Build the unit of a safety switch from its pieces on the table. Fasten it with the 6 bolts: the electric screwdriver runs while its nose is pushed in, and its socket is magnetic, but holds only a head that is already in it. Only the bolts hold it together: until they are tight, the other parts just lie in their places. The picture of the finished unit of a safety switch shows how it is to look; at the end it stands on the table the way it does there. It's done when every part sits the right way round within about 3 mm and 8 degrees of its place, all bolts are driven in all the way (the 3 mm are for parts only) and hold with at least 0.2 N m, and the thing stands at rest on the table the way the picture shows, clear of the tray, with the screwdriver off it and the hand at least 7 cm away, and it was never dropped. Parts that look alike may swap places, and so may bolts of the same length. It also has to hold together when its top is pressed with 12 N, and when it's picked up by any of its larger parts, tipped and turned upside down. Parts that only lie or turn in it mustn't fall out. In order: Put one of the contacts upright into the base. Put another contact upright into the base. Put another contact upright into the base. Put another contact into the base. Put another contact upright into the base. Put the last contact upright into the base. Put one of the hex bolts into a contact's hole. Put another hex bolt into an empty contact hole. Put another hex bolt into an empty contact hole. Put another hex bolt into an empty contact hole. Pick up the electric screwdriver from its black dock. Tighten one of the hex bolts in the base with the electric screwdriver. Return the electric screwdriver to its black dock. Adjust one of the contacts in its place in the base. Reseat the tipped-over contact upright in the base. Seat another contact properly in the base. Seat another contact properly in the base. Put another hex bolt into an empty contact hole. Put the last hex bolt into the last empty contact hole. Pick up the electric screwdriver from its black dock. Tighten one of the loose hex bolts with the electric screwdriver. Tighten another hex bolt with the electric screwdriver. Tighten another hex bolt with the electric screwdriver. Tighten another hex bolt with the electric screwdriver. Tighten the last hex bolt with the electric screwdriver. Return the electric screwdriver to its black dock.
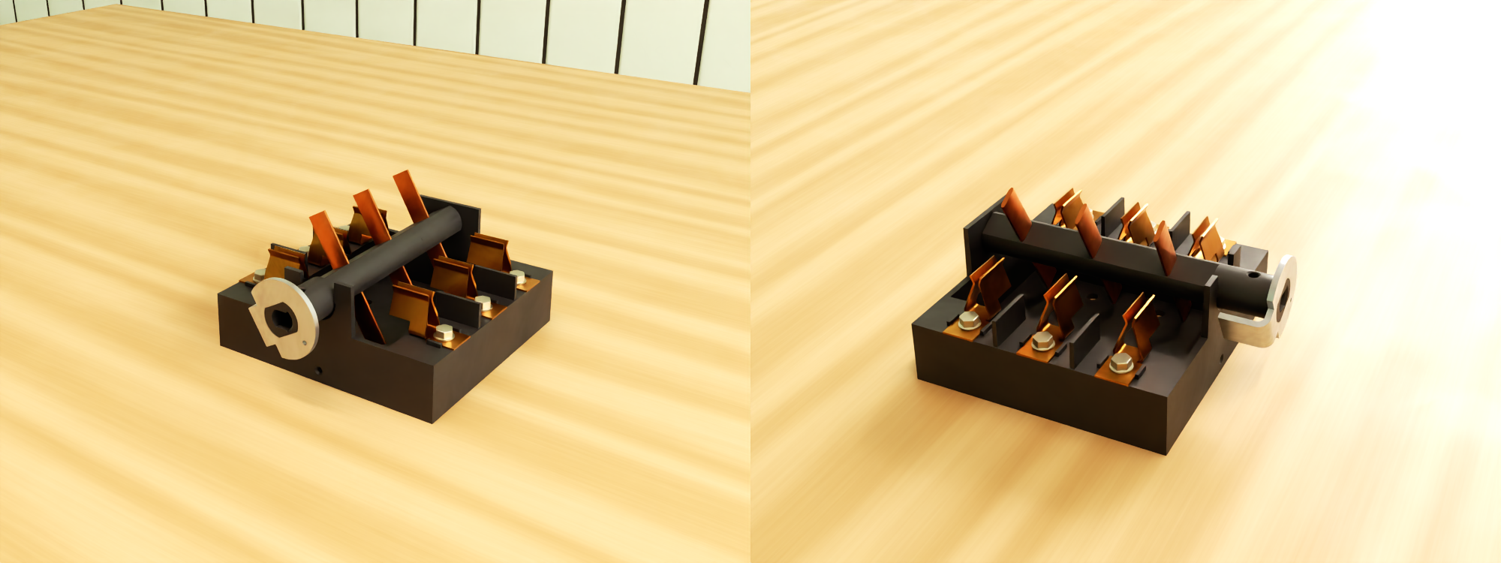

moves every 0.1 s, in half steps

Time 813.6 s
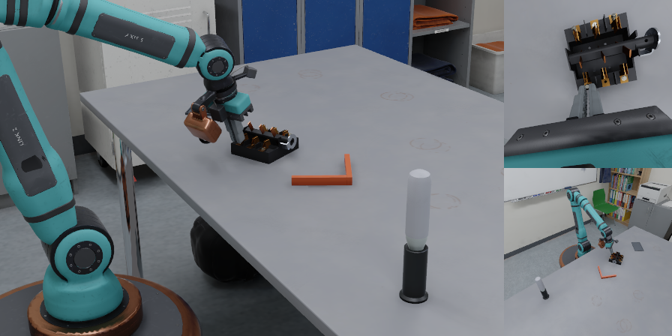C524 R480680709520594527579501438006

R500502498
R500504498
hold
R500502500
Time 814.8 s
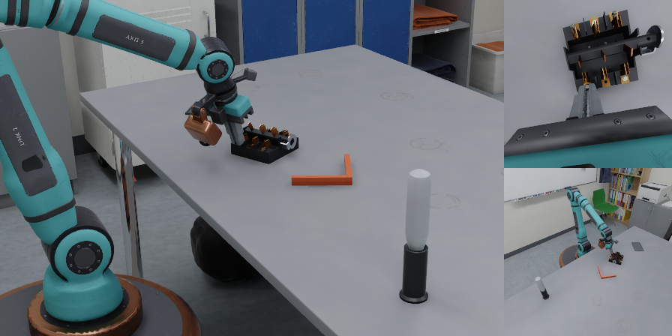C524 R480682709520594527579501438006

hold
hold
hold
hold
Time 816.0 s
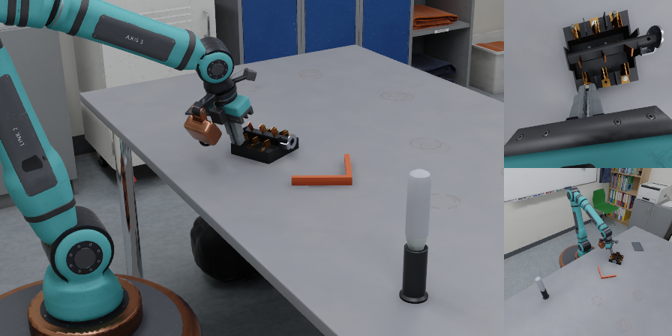C524 R480682709521594527579500438006

hold
R499502496
hold
R500502498
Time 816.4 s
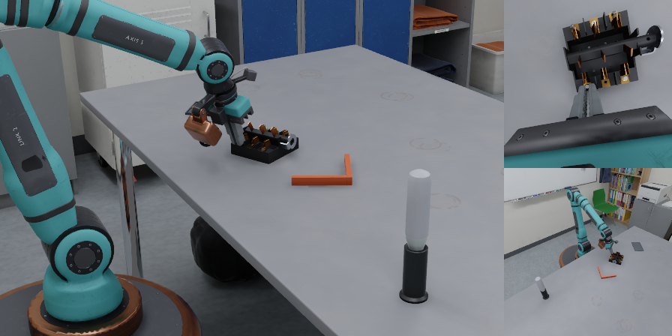C524 R480682709521594528579501438006

R500502500
hold
R498500500
R498502499
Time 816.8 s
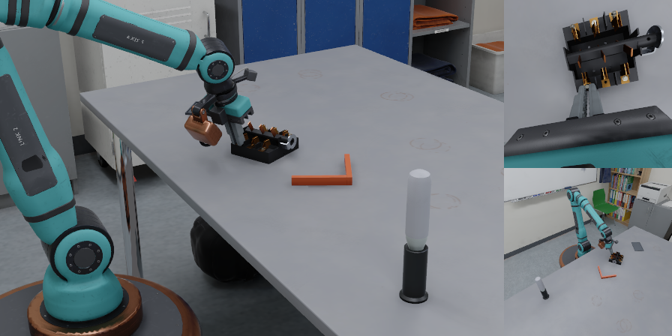C524 R480682709521594528579501438006

hold
hold
hold
hold
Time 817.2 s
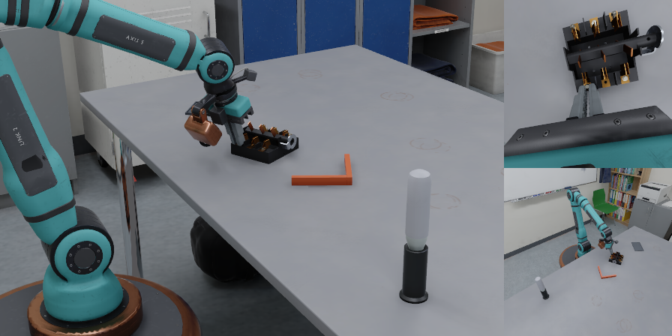C524 R480682709521594528579501438006

hold
hold
hold
R498502499500500500504
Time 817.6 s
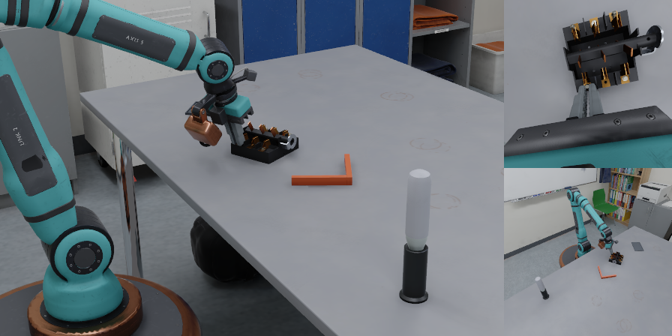C524 R480682709521594528579501438006

hold
hold
hold
hold
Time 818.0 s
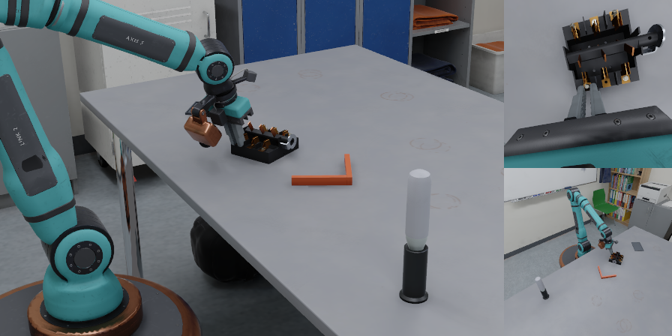C524 R480682709521594528579501438010

R500494498
R498492499
R497488497
R495488495
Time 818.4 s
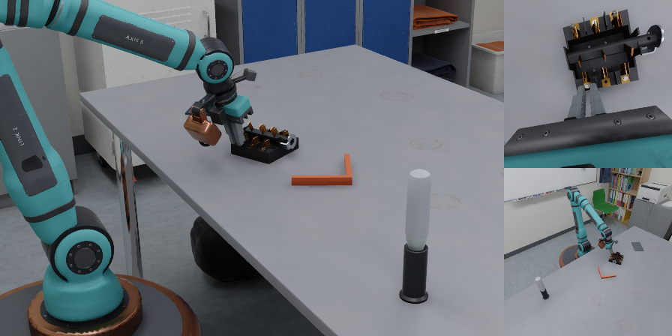C524 R480682709521594528579501438010

R494486491
R493486489
R493488487
R493492487
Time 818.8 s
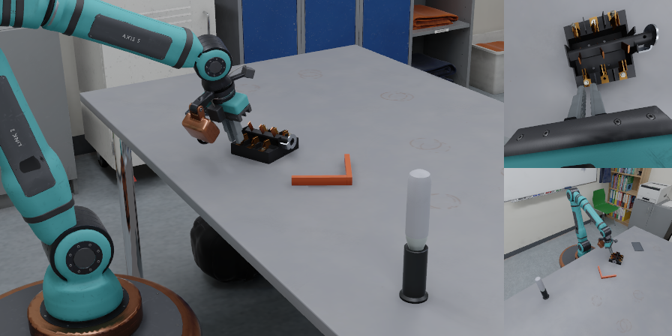C524 R479680708521594528579501438010

R494494491
hold
hold
hold
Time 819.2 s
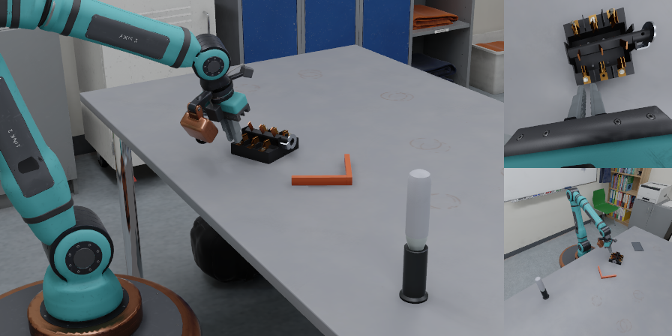C524 R478679707521594528579501438010

hold
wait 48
R500494498
R498486500
R496474507498498500500
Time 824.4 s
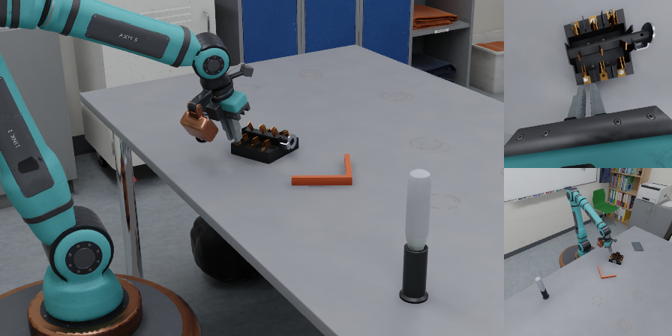C524 R478678707521594528579501438010

R492460518499496502500
R487454538497494503500
R482454560495490505500
R477464582493486506500
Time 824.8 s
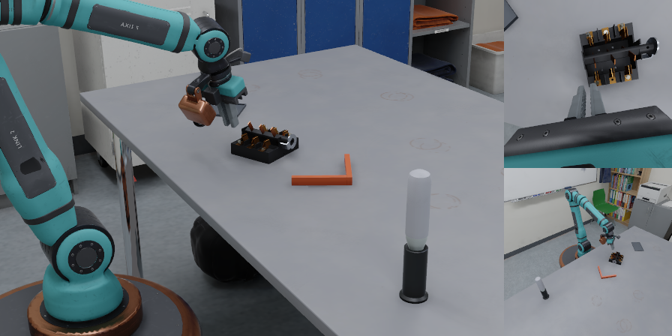C524 R476671714518595526581501442010

R475478599491482506500
R473492608491482506505
R469500610491480506500
R466504613491480506497
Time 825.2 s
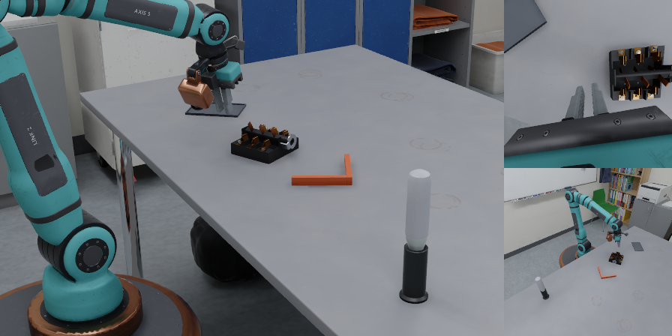C524 R472669730513597522586500449015

R464506614491480506500
R463508616489480507500
R463510618489478507500
R463510618489478507500
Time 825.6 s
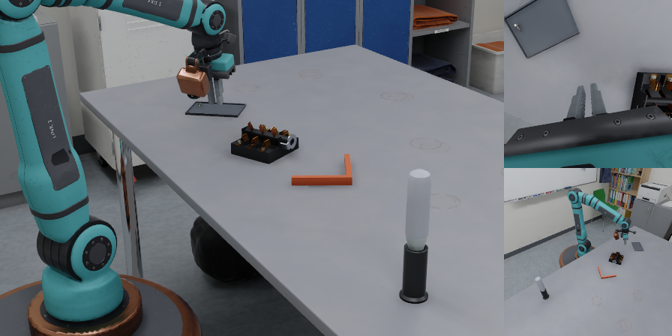C524 R465671752506599516592500461012

R463510616491480506500
R462510612491480504505
R462512614489480505500
R464512614489480505500
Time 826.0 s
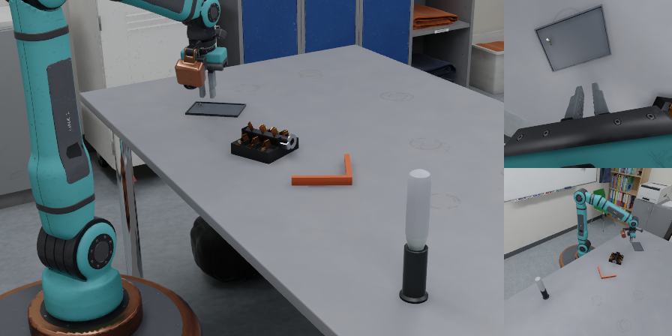C524 R459673772502600509596500473017

R465512611489480505500
R468516605491480504500
R471526600490482502500
R476536586492484502500
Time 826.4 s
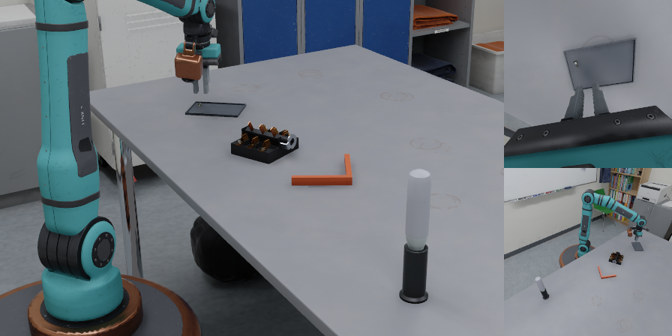C524 R453677790500600502599500483017

R482542568494488501503
R486536545497492503500
R492526525
R497514511500498500495
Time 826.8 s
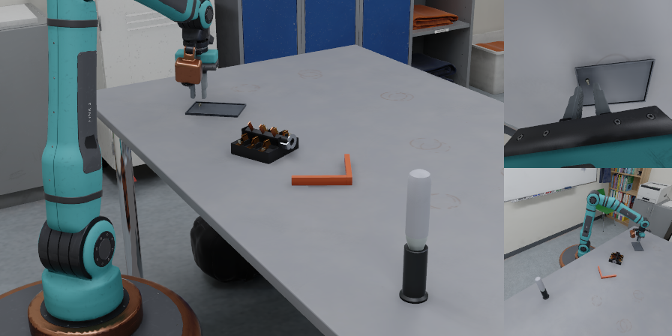C524 R451683798499600500599501488019

R499506502
hold
hold
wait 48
R500498500
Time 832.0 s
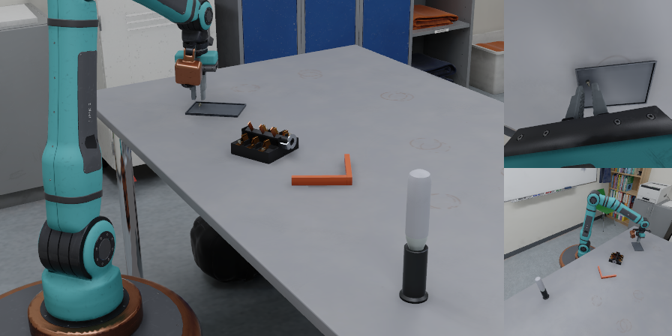C524 R451684798499600500599501488015

R500504502
R501512504500498500500
R501522504500496500500
R501528504
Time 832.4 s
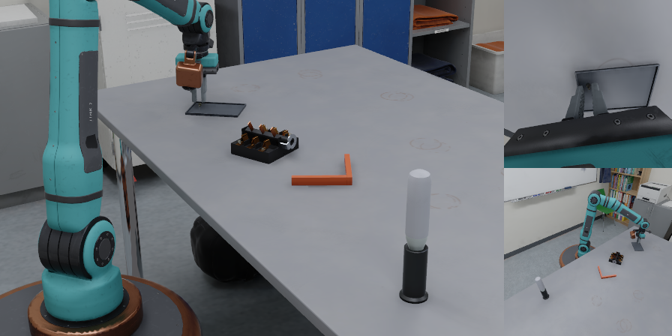C524 R451686799499600500599501490015

R500524502
R500514502
hold
R500504500500500500497
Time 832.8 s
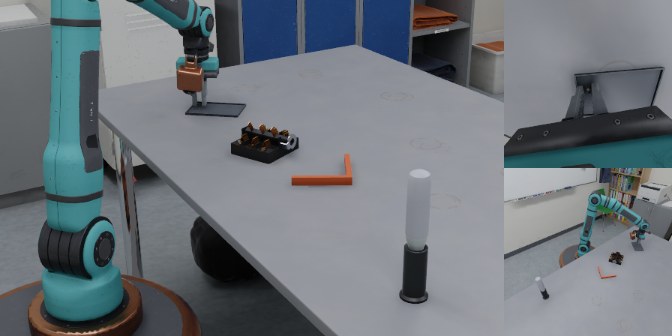C524 R451688799499600500600501490015

hold
R502504500500500500497
R502504500500500500497
hold
